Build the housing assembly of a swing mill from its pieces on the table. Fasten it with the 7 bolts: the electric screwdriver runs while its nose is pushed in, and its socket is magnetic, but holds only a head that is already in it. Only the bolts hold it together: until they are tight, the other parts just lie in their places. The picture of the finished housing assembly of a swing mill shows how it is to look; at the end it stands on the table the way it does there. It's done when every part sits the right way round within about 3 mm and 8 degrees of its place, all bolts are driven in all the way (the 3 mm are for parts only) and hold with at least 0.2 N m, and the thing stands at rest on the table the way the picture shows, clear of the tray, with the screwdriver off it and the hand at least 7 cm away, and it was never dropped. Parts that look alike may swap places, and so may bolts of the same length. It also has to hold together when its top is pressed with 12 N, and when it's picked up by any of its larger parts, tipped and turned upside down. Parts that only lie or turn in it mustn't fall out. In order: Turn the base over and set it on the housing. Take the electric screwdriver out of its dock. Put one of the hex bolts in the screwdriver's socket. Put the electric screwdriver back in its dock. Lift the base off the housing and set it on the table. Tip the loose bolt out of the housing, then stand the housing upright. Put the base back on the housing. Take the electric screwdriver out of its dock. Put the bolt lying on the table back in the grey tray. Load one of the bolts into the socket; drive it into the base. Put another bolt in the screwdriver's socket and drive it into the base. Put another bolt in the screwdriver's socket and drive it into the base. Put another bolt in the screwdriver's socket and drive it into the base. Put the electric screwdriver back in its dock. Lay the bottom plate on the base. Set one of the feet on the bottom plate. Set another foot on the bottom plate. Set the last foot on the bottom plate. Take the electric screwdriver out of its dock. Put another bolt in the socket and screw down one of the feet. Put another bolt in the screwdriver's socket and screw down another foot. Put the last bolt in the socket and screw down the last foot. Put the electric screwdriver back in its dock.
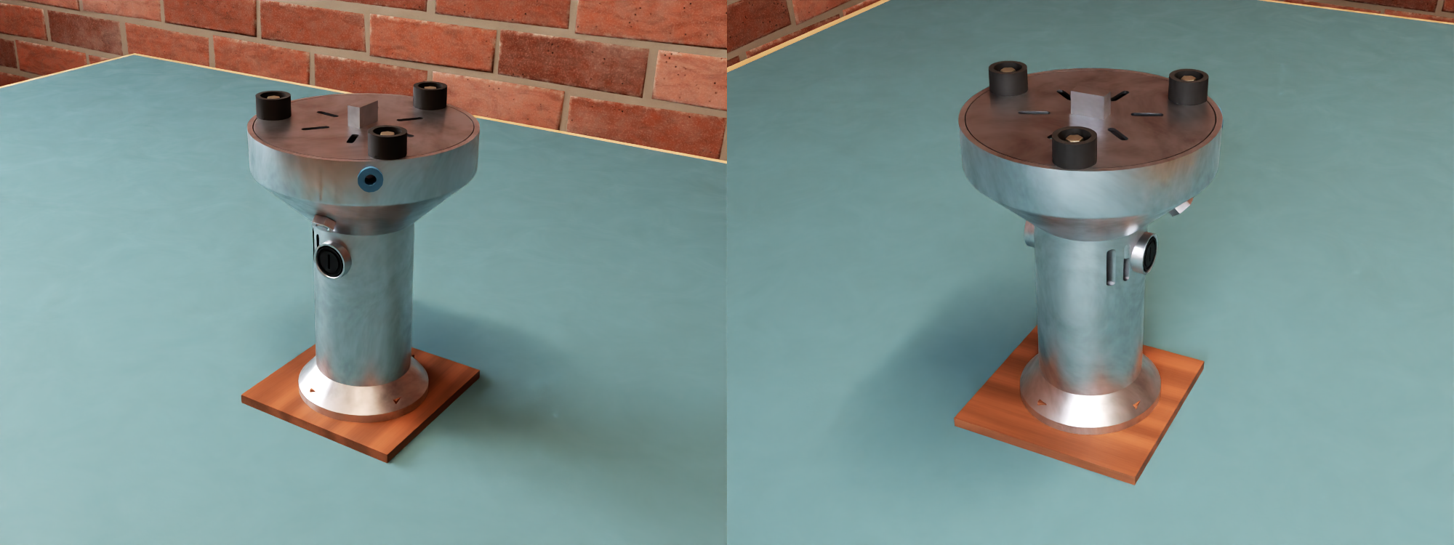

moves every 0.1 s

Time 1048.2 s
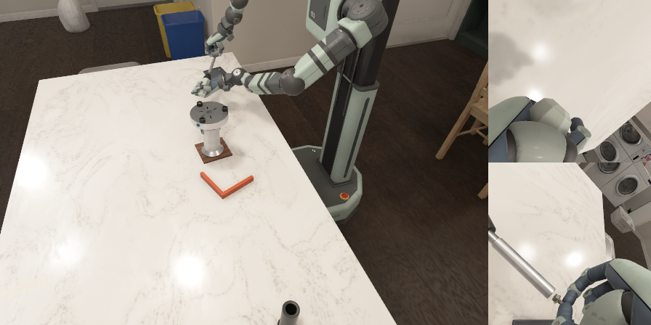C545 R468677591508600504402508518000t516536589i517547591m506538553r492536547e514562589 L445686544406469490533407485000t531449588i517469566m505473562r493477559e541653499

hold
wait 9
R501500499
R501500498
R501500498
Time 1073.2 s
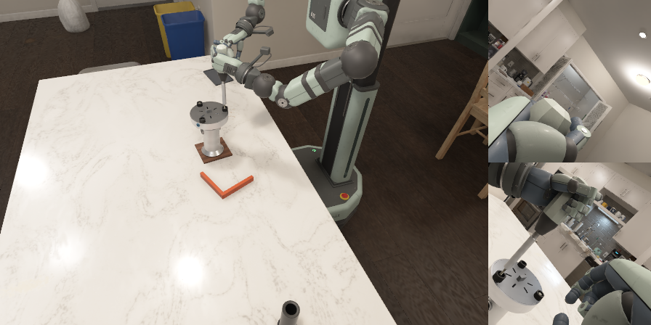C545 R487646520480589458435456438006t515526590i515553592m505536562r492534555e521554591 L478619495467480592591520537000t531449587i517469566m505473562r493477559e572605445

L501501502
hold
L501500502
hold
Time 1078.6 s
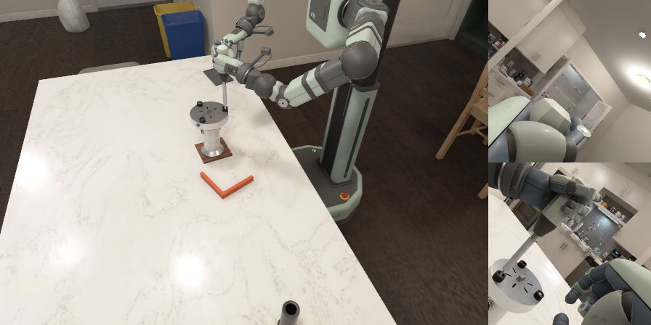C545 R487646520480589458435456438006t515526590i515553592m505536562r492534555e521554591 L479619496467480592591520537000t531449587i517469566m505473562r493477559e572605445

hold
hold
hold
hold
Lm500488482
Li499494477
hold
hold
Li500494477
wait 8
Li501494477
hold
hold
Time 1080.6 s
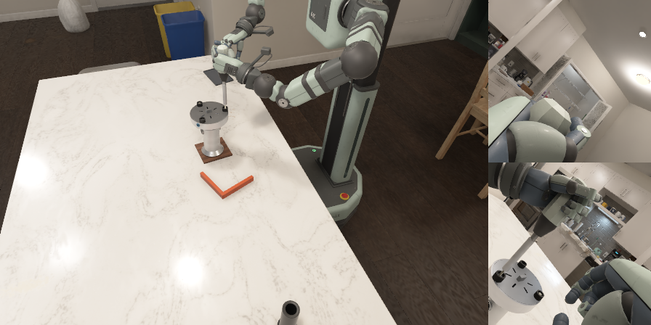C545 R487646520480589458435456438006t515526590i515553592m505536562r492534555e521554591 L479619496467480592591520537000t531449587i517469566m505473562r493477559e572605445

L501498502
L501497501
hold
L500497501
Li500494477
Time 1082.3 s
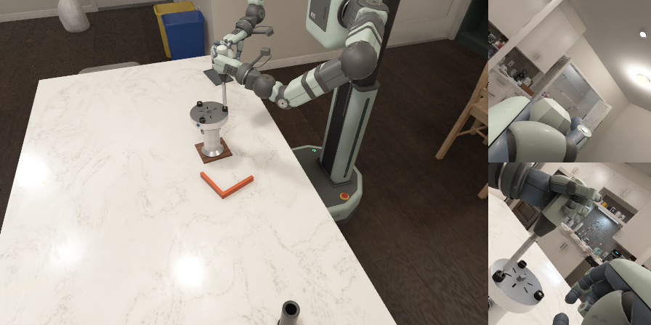C545 R487646520480589458435456438006t515526590i515553592m505536562r492534555e521554591 L478619495467480592591520537000t532449588i517469566m505473562r493477559e572605445

hold
hold
hold
hold
hold
Lt497489493
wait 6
Li499494477
hold
hold
Lt496489494i500494477
hold
hold
hold
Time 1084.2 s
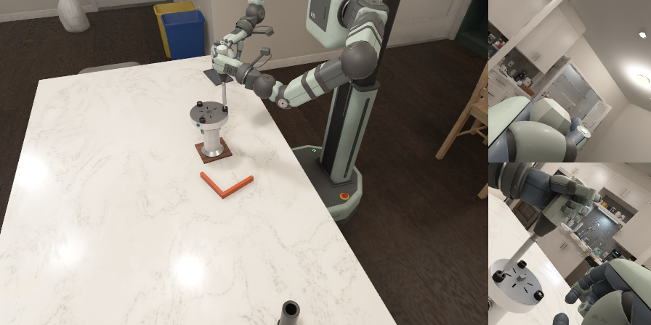C545 R487646520480589458435456438006t515526590i515553592m505536562r492534555e521554591 L479619495467480592591520537000t531449588i516469566m504473562r493477559e572605445

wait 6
Li501494477
L501498502t498489493
hold
hold
hold
hold
L501500502
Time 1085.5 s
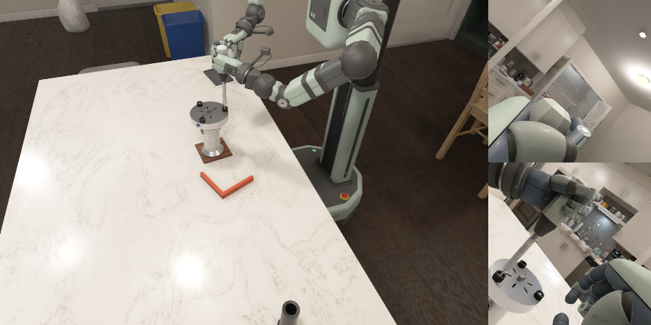C545 R487646520480589458435456438006t515526590i515553592m505536562r492534555e521554591 L478619495467480592591520537000t531448587i517469566m505473562r493477559e572605445

hold
L501500502i500494477
L501500502
L501500501
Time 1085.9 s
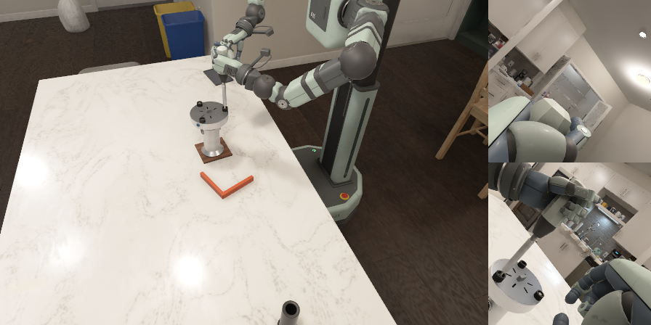C545 R487646520480589458435456438006t515526590i515553592m505536562r492534555e521554591 L478620496467480592591520537000t531448587i517469566m505473562r493477559e572605445

L500500501
L500500501
L500500502
L501500502
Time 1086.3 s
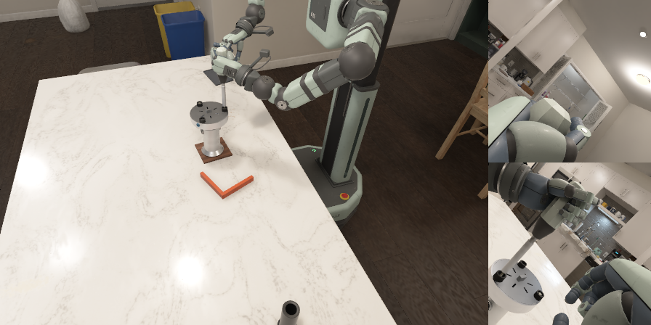C545 R487646520480589458435456438006t515526590i515553592m505536562r492534555e521554591 L478621495467480592591520537000t531448587i517469566m505473562r493477559e571606445

L501500502
L501501502
hold
L501500502
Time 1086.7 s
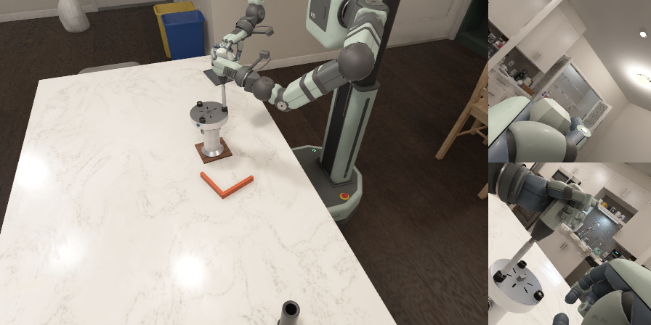C545 R487646520480589458435456438006t515526590i515553592m505536562r492534555e521554591 L478622496467480592591520537000t531448587i517469566m505473562r493477559e571606445

Lm501488482
L501500501
L501500501
L501498502
hold
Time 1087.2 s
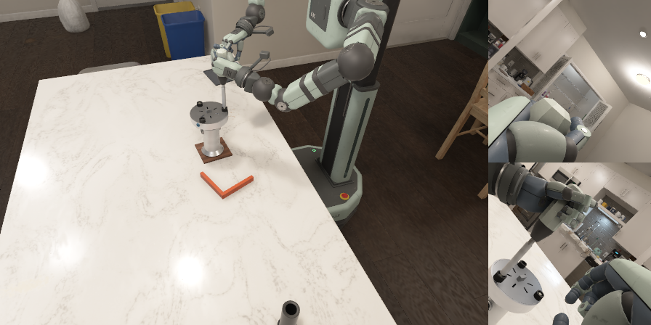C545 R487646520480589458435456438006t515526590i515553592m505536562r492534555e521553591 L478622496467480592591520537000t532448587i517469566m505473562r493477559e570606445

L501498501
hold
Lt497489494
Li499494477
hold
hold
Li500494477m500488482
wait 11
Lt497488493i501494477m500488483
L502498501
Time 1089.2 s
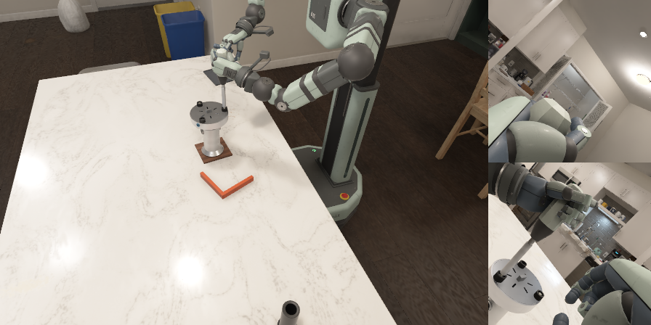C545 R487646520480589458435456438006t515526590i515553592m505536562r492534555e521554591 L478622495467480592591520537000t532449588i517469566m505473562r493477559e571606445

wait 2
L502499502
hold
L502499501i500494477
Lt497488492
L501499502
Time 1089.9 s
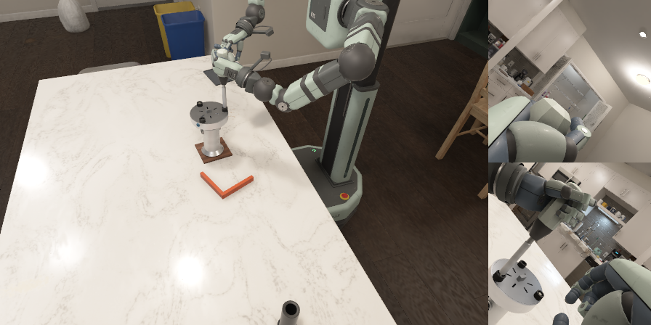C545 R487646520480589458435456438006t515526590i515553592m505536562r492534555e521554591 L479622495467480592591520537000t532448588i517469566m505473562r493477559e571606445

hold
L500499503
hold
hold
L501499501
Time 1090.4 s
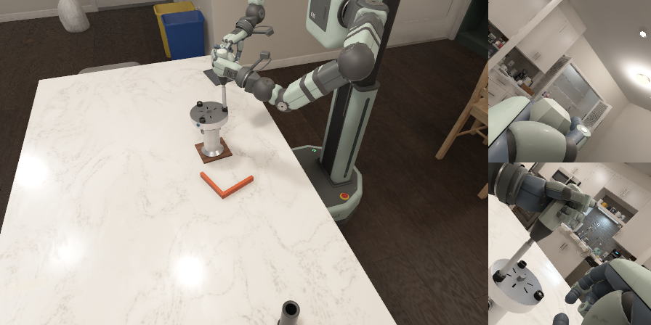C545 R487646520480589458435456438006t515526590i515553592m505536562r492534555e521554591 L478622495467480592591520537000t531448587i517469566m505473562r493477559e571606445

hold
L501500502
hold
L501498502
Lm500489482
L501498501t497489494
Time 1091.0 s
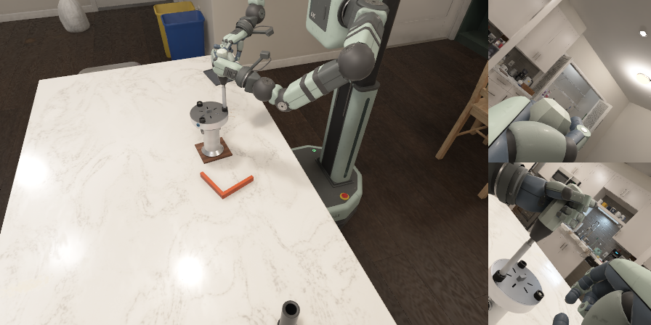C545 R487646520480589458435456438006t515526590i515553592m505536562r492534555e521554591 L478622496467480592591520537000t531448587i517469566m505473562r493477559e571606445

hold
Li499494477
hold
hold
Li500494477
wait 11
Li501494477
L501500502
L501503502
L501505502t497488493
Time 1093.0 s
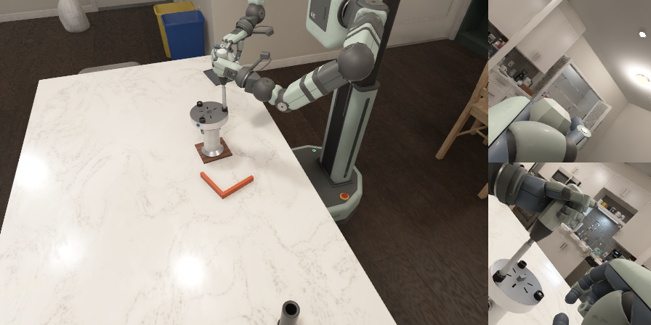C545 R487646520480589458435456438006t515526590i515553592m505536562r492534555e521553591 L478622495467480592591520537000t531449588i517469566m504473562r493477559e570606445

L501506501
hold
hold
L500505501
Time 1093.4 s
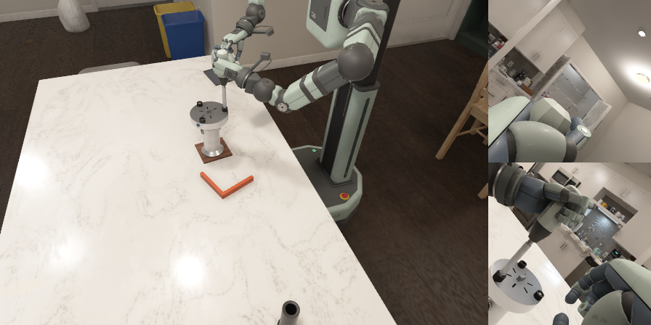C545 R487646520480589458435456438006t515526590i515553592m505536562r492534555e521554591 L479623496467481592591521537000t532449588i517469566m505473562r493477559e570607445

Lt496488492i500494477
hold
hold
L501505500
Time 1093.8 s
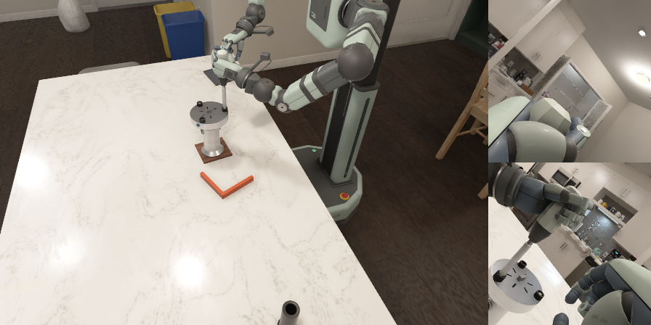C545 R487646520480589458435456438006t515526590i515553592m505536562r492534555e521554591 L478623496467481592591521537000t531448587i517469566m505473562r493477559e570607445

Lt497489493
hold
L500504501
hold
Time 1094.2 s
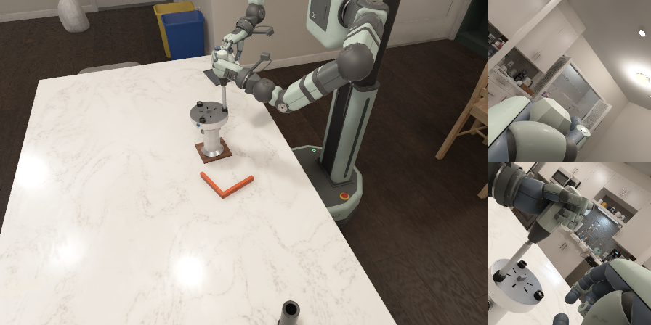C545 R487646520480589458435456438006t515526590i515553592m505536562r492534555e521554591 L478623496467481592591521537000t531448587i517469566m505473562r493477559e570607446

hold
Li499494477e490498504
Le490498504
hold
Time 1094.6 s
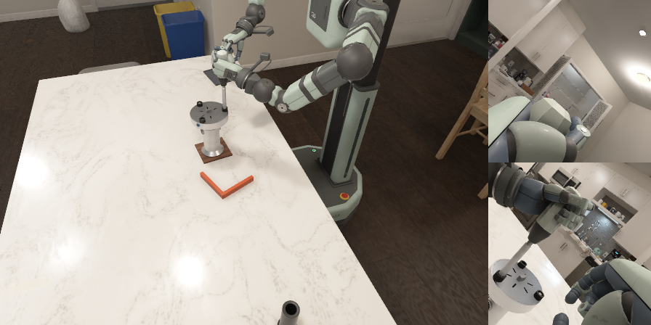C545 R487645520480589458435456438006t515526590i515553592m505536562r492534555e521554591 L478624496467481592591520537000t531448587i516469566m505473562r493477559e570606446

L501504500t497489494
L501505500
Li500494477
hold
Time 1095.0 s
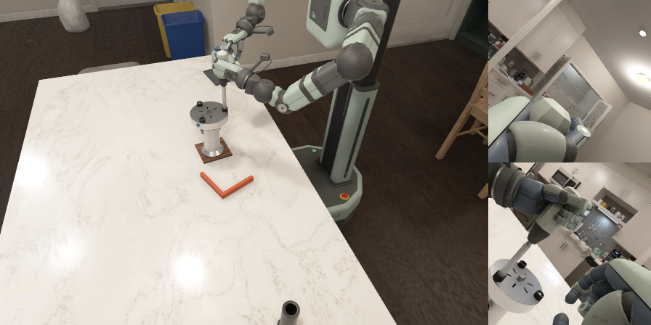C545 R487645520480589458435456438006t515526590i515553592m505536562r492534555e521554591 L478624496467481592591520537000t531448587i516469566m505473562r493477559e570607446

hold
hold
L501505501t498489493
hold
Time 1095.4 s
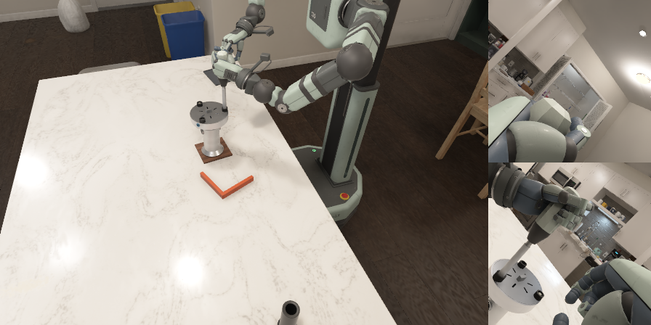C545 R487645520480589458435456438006t515526590i515553592m505536562r492534555e521554591 L478624496467481592591520537000t531448587i516469566m505473562r493477559e570607446

L500505501
L500505501
hold
L501505501
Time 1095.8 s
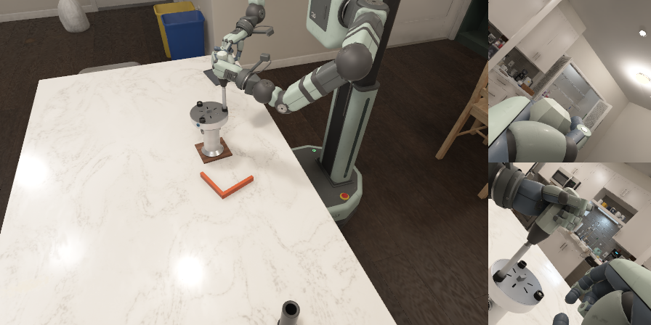C545 R487645520480589458435456438006t515526590i515553592m505536562r492534555e521554591 L478624496467481592591520537000t532448587i516469566m505473562r493477559e569607446

hold
hold
Li501494477
L501505501
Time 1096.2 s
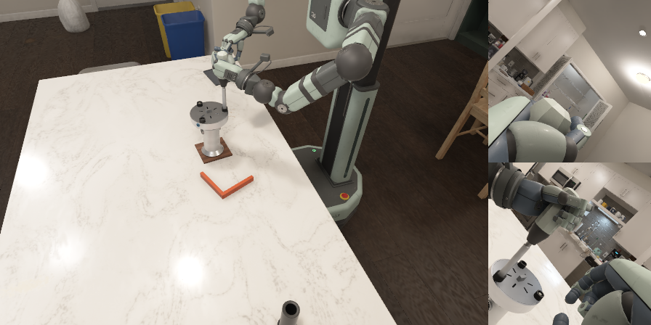C545 R487645520480589458435456438006t515526590i515553592m505536562r492534555e521554591 L478624496467481592591521537000t532448587i517469566m505473562r493477559e569607446

Lt497489494
hold
L501505501t496489494
L501506501
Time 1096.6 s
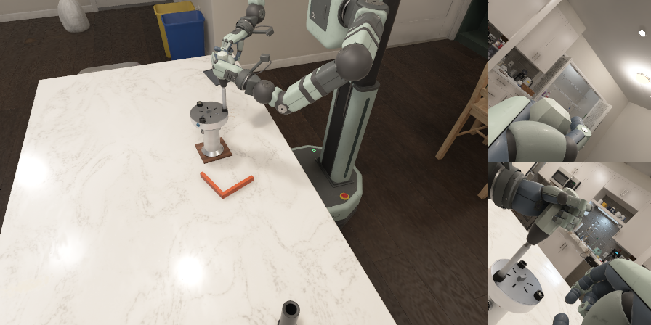C545 R487645520480589458435456438006t515526590i515553592m505536562r492534555e521554591 L478624496467481592591521537000t532449588i517469566m505473562r493477559e569607446

Li500494477
L500505501
hold
hold
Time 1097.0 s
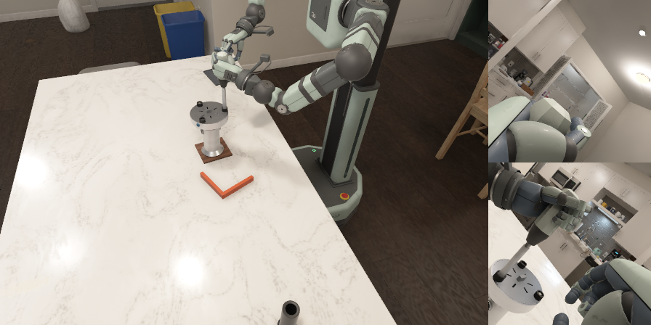C545 R487645520480589458435456438006t515526590i515553592m505536562r492534555e521554591 L478625496467481592591521537000t531449588i517469566m505473562r493477559e569607446

L501505500r499488483
Lt497489493
L501506501
Li499494477
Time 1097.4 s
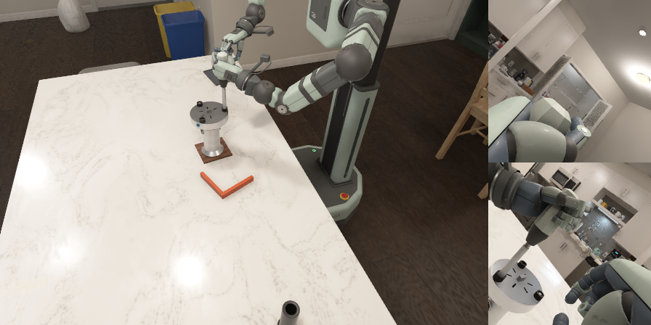C545 R487645520480589458435456438006t515526590i515553592m505536562r492534555e521554591 L478625496467481592591521537000t532448587i517469566m505473562r493476559e569607446

hold
L501505501r499489482
hold
hold
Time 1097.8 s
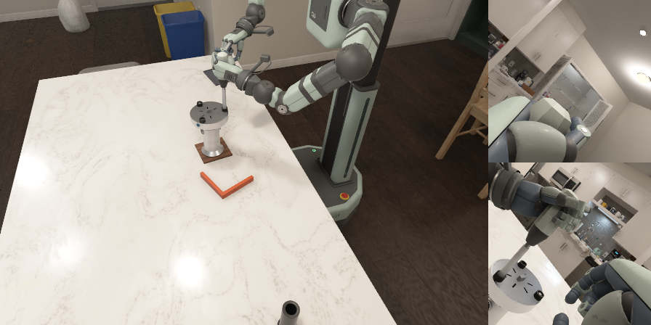C545 R487645520480589458435456438006t515526590i515553592m505536562r492534555e521554591 L478625496467481592591521537000t532448587i516469566m505473562r493476559e569607446

Le479490509
L501503501
L499500501i500494477
L500497500
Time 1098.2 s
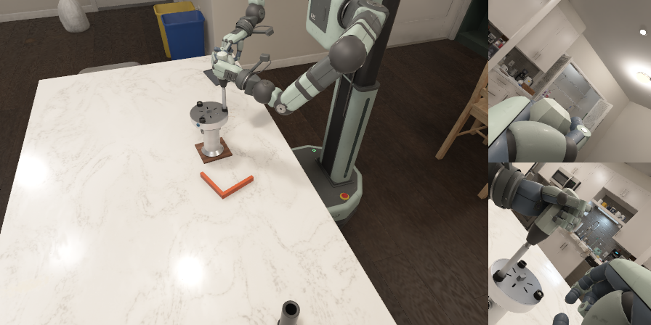C545 R487646520480589458435456438006t515526590i515553592m505536562r492534555e522554592 L478624496467481592591520537000t532448587i516469566m505473562r493476559e565603448

L501495500
L502494501
L502491502
L502490503
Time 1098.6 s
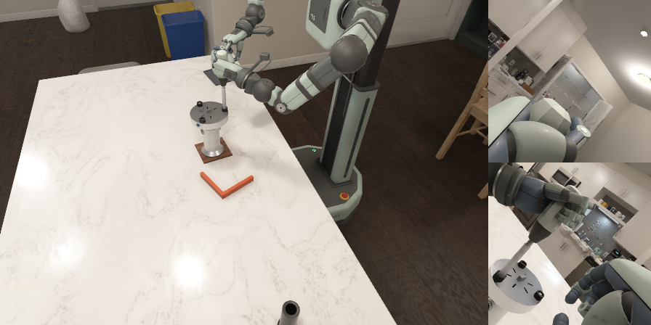C545 R487646519480589458435456438006t515526590i515553592m505536562r492534555e522554592 L478622495467480592591520537000t531448587i516469566m504473562r493476559e566601447

Lr499489481
hold
Li501494477
hold
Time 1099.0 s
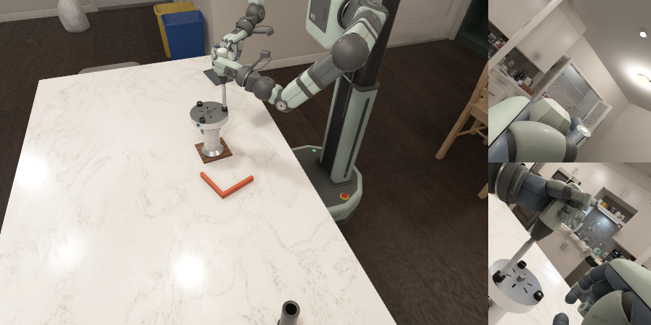C545 R487645520480589458435456438006t515526590i515553592m505536562r492534555e522554592 L478621496467480592591520537000t531448587i517469566m504473562r493477559e566601447

hold
hold
hold
hold
Li500494477
hold
hold
hold
hold
hold
Lm501489482
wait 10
Li499494477m500489482
hold
hold
hold
hold
Li500494477
hold
hold
hold
hold
hold
hold
Li501494477
hold
hold
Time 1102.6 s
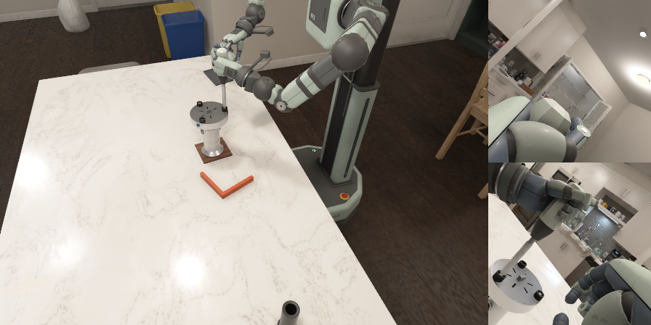C545 R487646520480589458435456438006t515526590i515553592m505536562r492534555e522554592 L478622496467480592591520537000t531448587i517469566m505473562r493477559e566601447

hold
hold
hold
hold
Li500494477
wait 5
Lm500489482
R501500503 L501496502
R500502509501502499500 L501491502
R498506517502504498500 L501487502500500500500
R498511526502506497500t500503499i500497499 L499486504502499498500
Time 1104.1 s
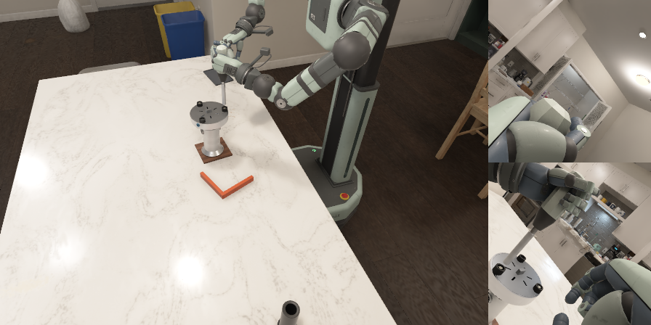C545 R486647523480590460433458439006t515526590i515553592m505536562r492534555e521554593 L478619496467479592591520537000t531448587i517469566m505473562r493477559e567599447

R498516533503508496500t501506498i501494497m500500498r500500498 L496493509505497495500
R495519539504509495500t501509496i502491495m501500497 L492508515511495491500
R493520542504510495500t500499501i500501501m500500499r500500499 L489522519515494488500
R493521543504510495500m500500502r500500501 L489529522516494486500
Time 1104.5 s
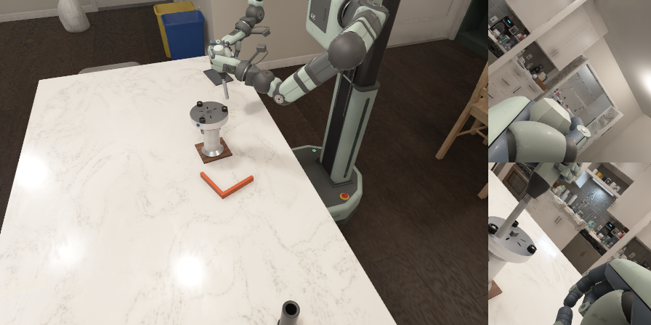C545 R484655539482593468422466447000t516532588i517546589m505536560r492534554e518555597 L474622500458470586589502545000t531448587i517469566m505473562r493477559e563601449

R494523544504510495500r500500502 L490530524516493486500i499494477
R495522544504510495500 L490529524516493487500r500489481
R495521545505510495500 L489530524517493486500
R495520543505510495500 L489529523517493486500
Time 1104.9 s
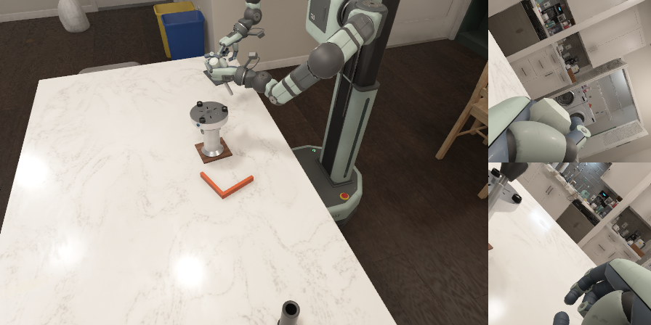C545 R481665559485596476413476458004t515527591i515551592m505536562r492534556e513558603 L468635510443459571582471550000t531448587i516469566m505473562r493477559e553611455

R495521542504511495500 L489528522516493486500
R495521541504511495500 L488527521516493486500i500494477r499489481
R496521543504510494500 L489527521516493486500
R495521544504510495500 L490527521516494486500
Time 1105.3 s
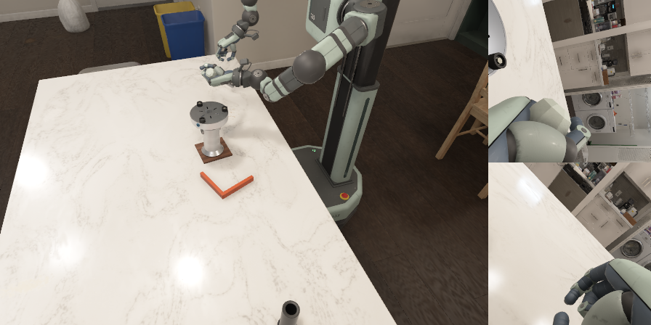C545 R479674575489598484406485470004t515527591i515552592m505536562r492534556e507563611 L463647517429457555570446547000t531448587i516469566m505473562r493477559e545620463

R494521544505510495500 L491527522517494486500
R493519543505510495500 L490527522517493486500
R493519542504510495500 L490528523517493486500
R494520541504510495500 L490528523517493486500i501494477
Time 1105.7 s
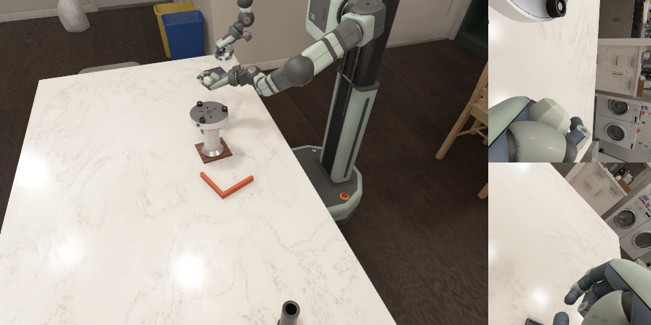C545 R475685597496600492401495486004t515527591i515552592m505536562r492534556e503569619 L457661527414461534550420534000t531448587i516469565m505473562r493477559e540627471

R494521542505510495500 L490528522517494486500
R494520542505510495500 L490527520517494485500
R493517541504510495500 L490525518516494486500m500488483
R492516541504510495500 L490524517515494487500
